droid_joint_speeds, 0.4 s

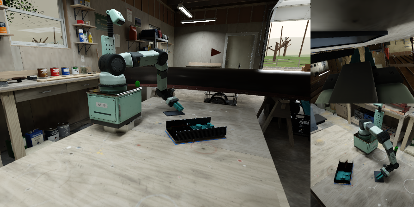R joints -67 78 19 83 93 -80 159, 276 418 40, 83 -27 -49, 31 95 0, 18. Camera 613 -800 418, -40 88 -26, 91 42 1

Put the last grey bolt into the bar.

[-0.01, 0.15, 0.02, -0.28, 0.11, -0.07, -0.08, 0.92]
